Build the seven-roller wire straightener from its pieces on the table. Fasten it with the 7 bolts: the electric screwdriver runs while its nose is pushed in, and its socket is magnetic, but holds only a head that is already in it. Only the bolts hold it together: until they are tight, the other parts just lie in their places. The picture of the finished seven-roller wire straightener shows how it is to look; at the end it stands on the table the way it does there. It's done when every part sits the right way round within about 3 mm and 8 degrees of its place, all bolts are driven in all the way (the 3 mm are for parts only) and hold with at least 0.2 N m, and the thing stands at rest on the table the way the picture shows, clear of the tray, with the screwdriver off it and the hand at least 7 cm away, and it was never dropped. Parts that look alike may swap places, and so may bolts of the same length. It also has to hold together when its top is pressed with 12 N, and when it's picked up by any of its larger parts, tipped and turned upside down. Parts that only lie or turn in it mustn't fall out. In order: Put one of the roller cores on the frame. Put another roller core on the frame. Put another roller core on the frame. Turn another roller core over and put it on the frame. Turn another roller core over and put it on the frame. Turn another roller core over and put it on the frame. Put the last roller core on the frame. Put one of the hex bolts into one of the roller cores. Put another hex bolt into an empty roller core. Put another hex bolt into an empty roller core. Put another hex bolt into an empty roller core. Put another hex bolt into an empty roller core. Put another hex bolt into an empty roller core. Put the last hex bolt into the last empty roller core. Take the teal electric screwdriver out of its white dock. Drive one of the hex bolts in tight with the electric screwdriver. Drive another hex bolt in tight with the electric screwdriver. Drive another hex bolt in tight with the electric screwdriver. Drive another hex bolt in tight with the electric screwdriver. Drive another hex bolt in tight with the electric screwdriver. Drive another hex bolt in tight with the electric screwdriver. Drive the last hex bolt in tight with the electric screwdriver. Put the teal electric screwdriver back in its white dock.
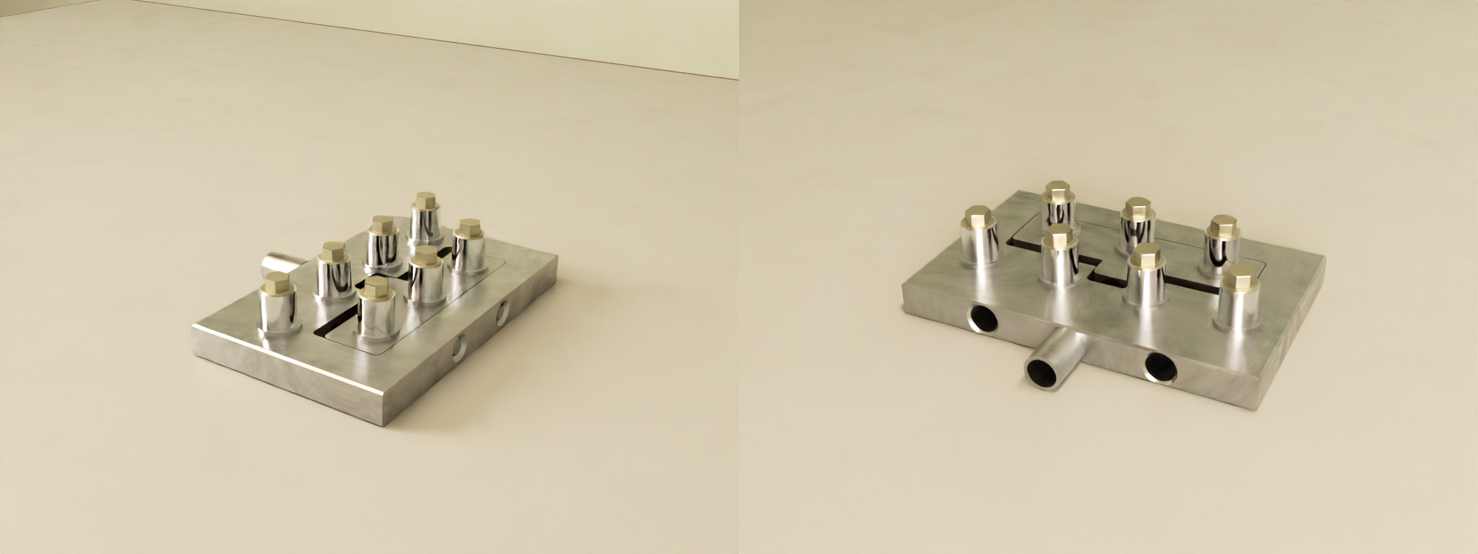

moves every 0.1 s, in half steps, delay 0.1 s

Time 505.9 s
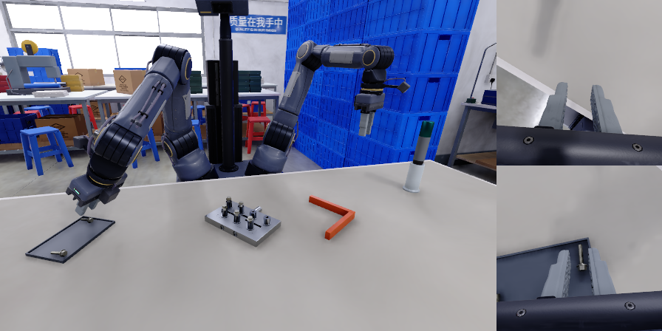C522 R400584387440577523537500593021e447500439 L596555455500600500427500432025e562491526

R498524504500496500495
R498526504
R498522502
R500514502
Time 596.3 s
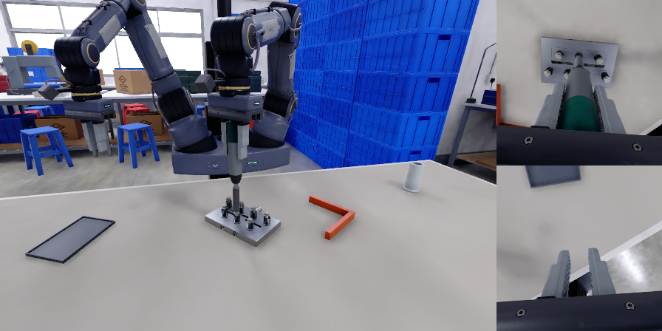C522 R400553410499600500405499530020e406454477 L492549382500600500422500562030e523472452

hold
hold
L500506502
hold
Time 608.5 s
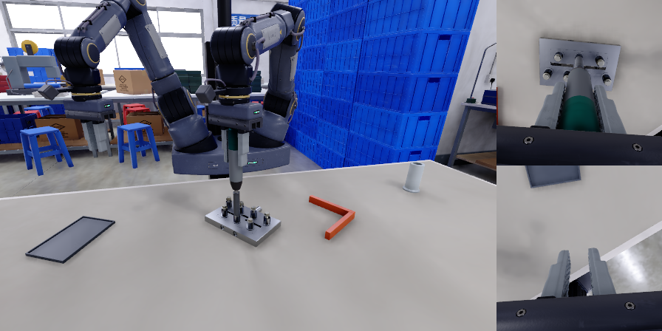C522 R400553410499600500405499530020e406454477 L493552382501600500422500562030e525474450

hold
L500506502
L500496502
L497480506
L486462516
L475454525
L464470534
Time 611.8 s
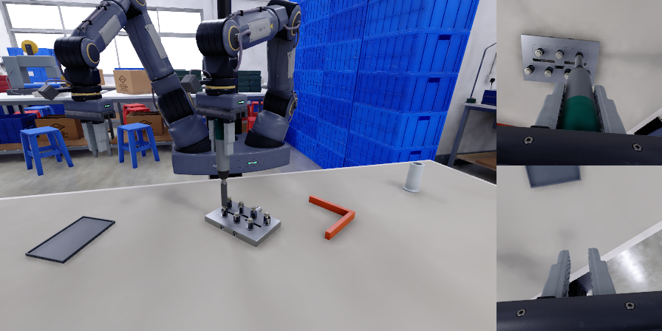C522 R400553410499600500405499530020e406454477 L485549388500600500422500562030e523470455

L502510504
hold
hold
hold
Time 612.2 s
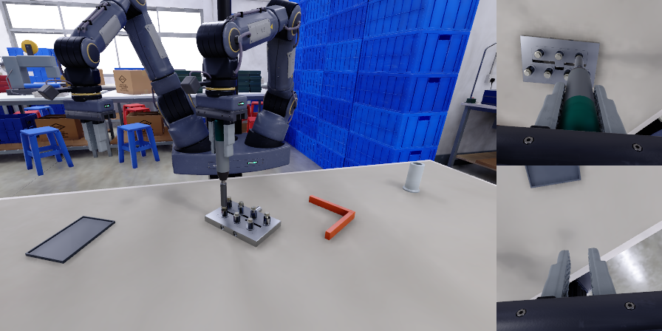C522 R400553410499600500405499530020e406454477 L485549388500600499422500562030e523471454

L502502502
L502504504
L502506502
L502506502
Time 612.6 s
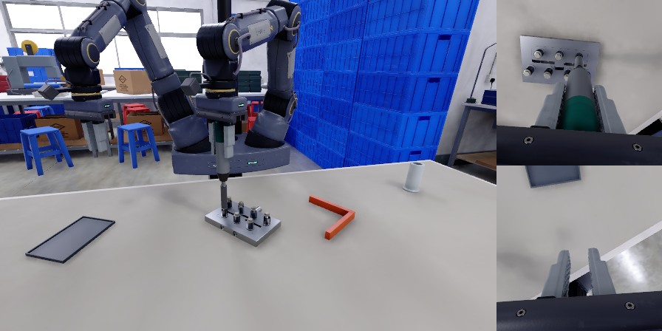C522 R400553410499600500405499530020e406454477 L485550388500600499422500562030e523471454

hold
hold
L502504504
hold
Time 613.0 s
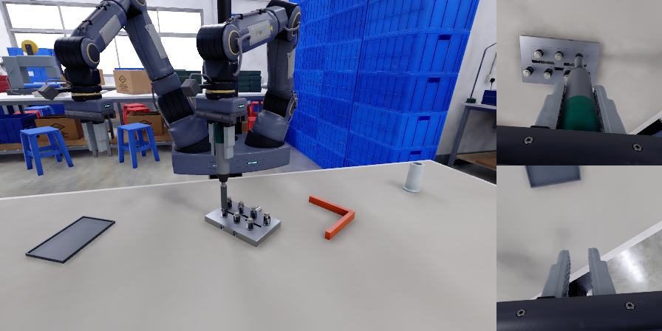C522 R400553410499600500405499530020e406454477 L485550388500600500422500562030e523471454

hold
hold
hold
L502508502
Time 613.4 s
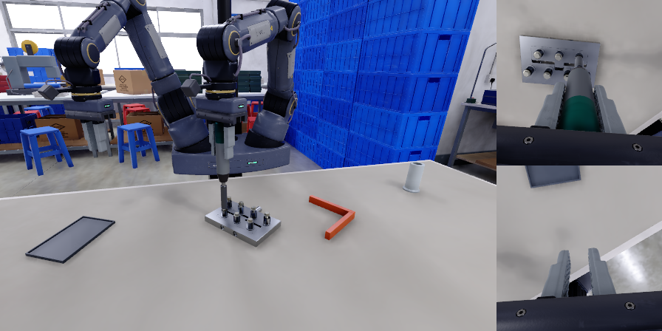C522 R400553410499600500405499530020e406454477 L485551388500600499422500562030e523471454

L500510502
hold
L500508504
L502510504
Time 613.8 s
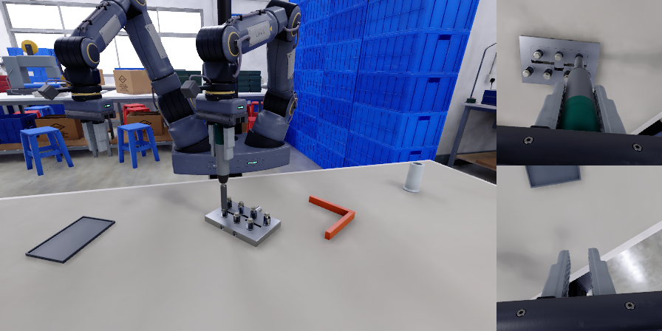C522 R400553410499600500405499530020e406454477 L485551388500600500422500562030e522471454

hold
L502510502
hold
hold
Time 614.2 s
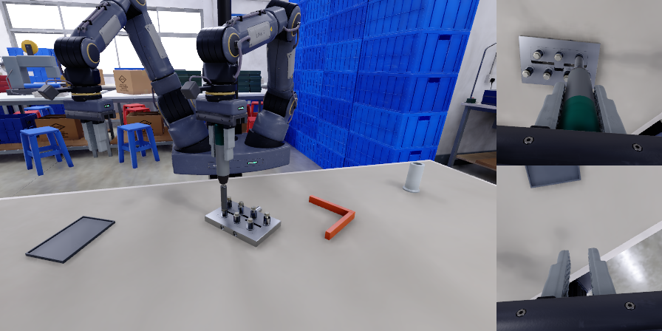C522 R400553410499600500405499530020e406454477 L485552388500600499422500562030e523471454

L502510504
hold
L502510502
L502510502
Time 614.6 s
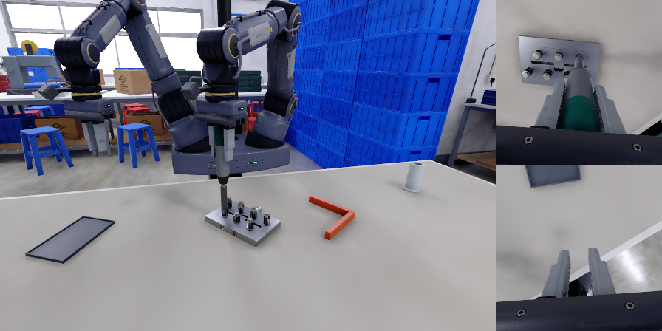C522 R400553410499600500405499530020e406454477 L485552388500600499422500562030e523471454

hold
L500512504
hold
hold
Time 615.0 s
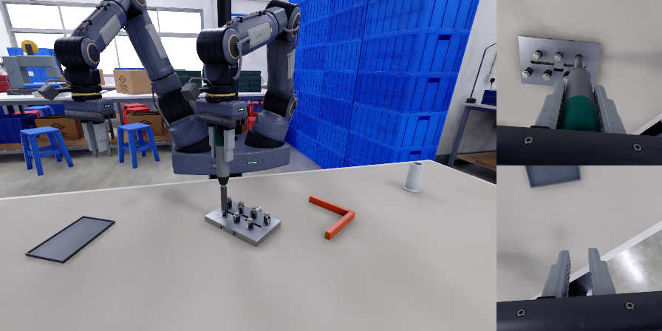C522 R400553410499600500405499530020e406454477 L485552388500600500422500562030e522471454

L502510502
L502510502
hold
L502512504
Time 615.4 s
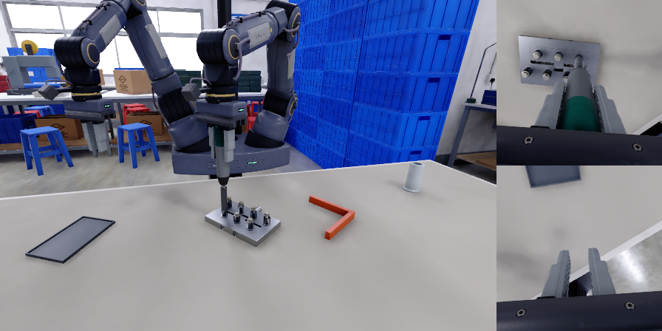C522 R400553410499600500405499530020e406454477 L485552388500600500421500562031e522471454

hold
hold
hold
hold
